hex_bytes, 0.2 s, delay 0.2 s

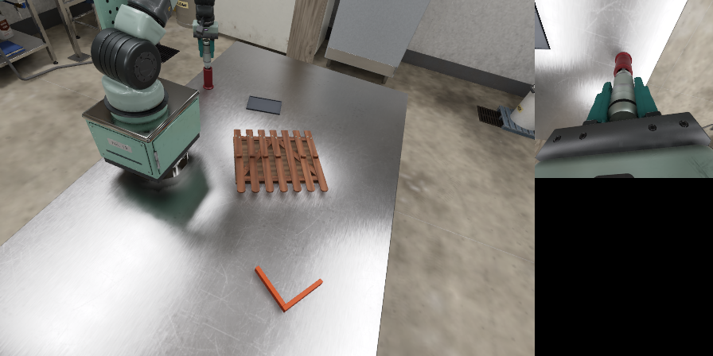R -178 615 1191, 1 100 1, -99 1 -10, 33. Camera 773, 9 75 65, 99 -12 0

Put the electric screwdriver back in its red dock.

800800839800800800C04
